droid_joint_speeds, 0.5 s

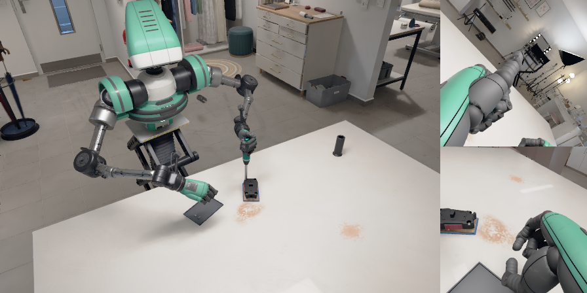R joints 50 44 -46 95 82 -49 6, 553 -80 876, -12 48 -87, 85 50 16, 4, tips 18 33 107, 18 61 108, 7 44 74, -10 40 66, -21 39 60. L joints 40 66 -55 122 132 18 19, 532 96 1009, 34 -94 0, -94 -34 -3, 0, tips 66 -95 80, 22 -37 66, 5 -35 67, -11 -29 61, -27 -37 70. Torso joints 230. Base. Camera 1316 -553 1738, -67 47 -58, 60 80 -4

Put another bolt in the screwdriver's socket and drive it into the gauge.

[0.00, 0.00, 0.00, 0.00, 0.00, 0.00, 0.00, 0.96, 0.000, 0.000, 0.000, 0.000, 0.000, 0.000, 0.000, 0.000, 0.000, 0.000, 0.000, 0.000, 0.000, 0.000, 0.000, -0.05, -0.02, 0.02, -0.02, -0.07, -0.01, 0.04, 1.00, 0.000, 0.000, 0.000, 0.000, 0.000, 0.000, 0.000, 0.000, 0.000, 0.000, 0.000, 0.000, 0.000, 0.000, 0.000, 0.000, 0.000, 0.000, 0.000]
